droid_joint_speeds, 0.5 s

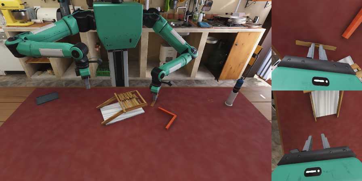R joints 67 60 -75 127 -102 93 -34, 444 -262 217, -1 0 -100, 99 17 -1, 32. L joints 39 44 -71 114 -130 87 117, 439 185 22, 0 0 -100, 79 -61 0, 17. Torso joints 693. Base. Camera 1194 -165 700, -77 21 -60, 25 97 1

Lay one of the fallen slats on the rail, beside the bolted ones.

[0.00, 0.00, 0.00, 0.01, 0.00, 0.00, 0.00, 0.71, 0.08, 0.03, 0.03, 0.11, 0.09, 0.10, -0.06, 0.92, 0.000, 0.000, 0.000, 0.000]
